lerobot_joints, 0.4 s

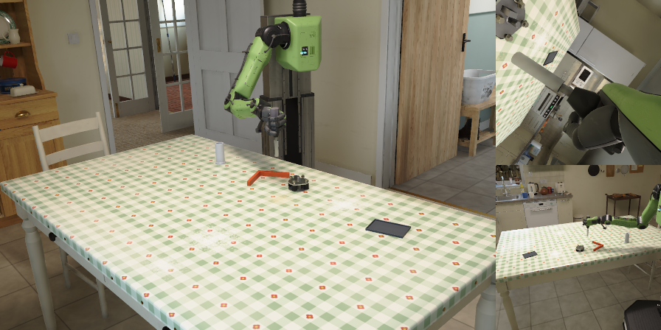R joints 5 34 98 -18 -56, 618 -409 235, 73 -68 -6, 68 73 -4, 0, tips 35 63 103, 19 36 69, 5 36 69, -9 32 64. Torso joints 730. Base. Camera 2227 -1072 686, -89 32 -32, 35 93 -5
{"j1.pos": 4.6, "j2.pos": 34.0, "j3.pos": 98.1, "j4.pos": -18.4, "j5.pos": -56.0, "grip.pos": 0, "thumb_x.pos": 35.2, "thumb_y.pos": 62.7, "thumb_z.pos": 102.8, "index_x.pos": 19.5, "index_y.pos": 36.2, "index_z.pos": 69.4, "middle_x.pos": 5.4, "middle_y.pos": 35.6, "middle_z.pos": 69.1, "ring_x.pos": -9.0, "ring_y.pos": 32.2, "ring_z.pos": 64.2, "t1.pos": 729.6, "forward.pos": 0.0, "left.pos": 0.0, "turn_left.pos": 0.0}

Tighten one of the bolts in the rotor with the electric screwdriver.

{"j1.pos": 4.6, "j2.pos": 32.8, "j3.pos": 98.2, "j4.pos": -18.7, "j5.pos": -56.9, "grip.pos": 0, "thumb_x.pos": 34.6, "thumb_y.pos": 64.9, "thumb_z.pos": 101.5, "index_x.pos": 20.2, "index_y.pos": 46.1, "index_z.pos": 56.9, "middle_x.pos": 5.4, "middle_y.pos": 43.5, "middle_z.pos": 58.0, "ring_x.pos": -9.4, "ring_y.pos": 39.7, "ring_z.pos": 50.7, "t1.pos": 729.7, "forward.pos": 0.1, "left.pos": 0.0, "turn_left.pos": 0.0}
